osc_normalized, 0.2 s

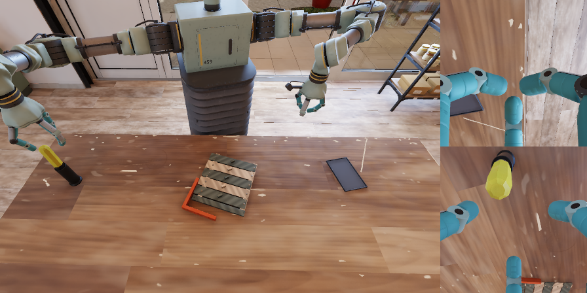R 353 -616 250, 0 0 -100, -50 87 0, 78, tips 0 -47 147, 41 23 147, -40 24 146. L 367 291 176, 0 0 -100, -98 -22 0, 15, tips 0 15 133, 14 -8 133, -14 -8 133. Base. Camera 908 -188 748, -61 14 -78, 24 97 -1

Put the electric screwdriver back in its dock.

[0.012, 0.269, -0.060, 0.000, 0.000, 0.000, -0.25, 0.000, -0.029, -0.001, 0.023, 0.013, -0.001, -0.028, 0.012, -0.001, -0.001, 0.002, 0.000, 0.000, 0.000, 0.000, 0.79, 0.000, 0.000, 0.000, 0.000, 0.000, 0.000, 0.000, 0.000, 0.000, 0.000, 0.000, 0.000]
